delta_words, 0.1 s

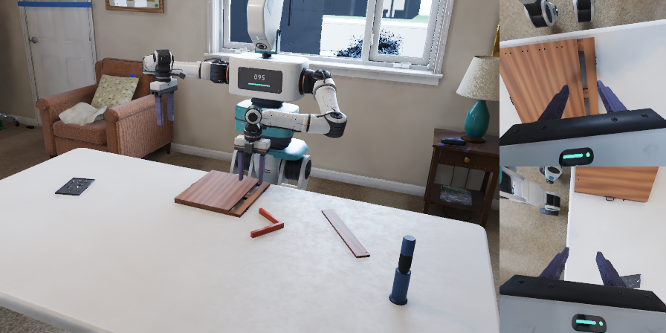R -337 534 1823, 0 100 0, -40 0 -92, 68. L 26 700 1611, -1 100 0, 94 1 -35, 70. Base. Camera 767, 1 37 93, 100 -3 0

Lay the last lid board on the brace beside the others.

R right 0 L right 35 up 2 near 29 ccw 4
